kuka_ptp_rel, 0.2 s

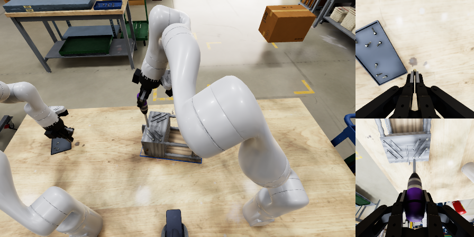R joints 88 36 81 82 -56 82 -114, 415 95 337, 9 36 -93, -97 26 0, 33. L joints -54 41 -38 108 27 43 9, 437 499 75, 1 -11 -99, -12 -99 11, 2. Camera -84 -5 821, 63 -4 -77, -7 -100 0

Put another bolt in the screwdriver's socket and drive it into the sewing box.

R: PTP_REL {A1 0.04, A2 -0.14, A3 0.06, A4 -0.06, A5 0.13, A6 0.10, A7 -0.05}
R: GRIP(21.8)
L: PTP_REL {A1 -2.52, A2 1.25, A3 -6.74, A4 -0.53, A5 -2.60, A6 3.39, A7 8.98}
L: GRIP(0.0)
